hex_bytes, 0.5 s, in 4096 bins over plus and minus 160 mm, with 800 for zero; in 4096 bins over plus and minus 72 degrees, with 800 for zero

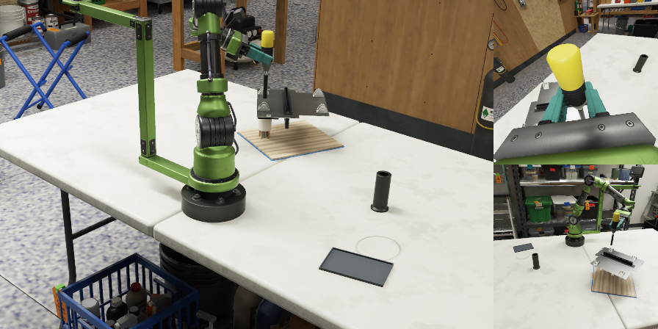R 76 564 1932, 91 41 -1, -1 -2 -100, 35. Camera 1618, 1 43 90, 100 -3 0

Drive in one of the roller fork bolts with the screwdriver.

77A7E17AE800800800BCC
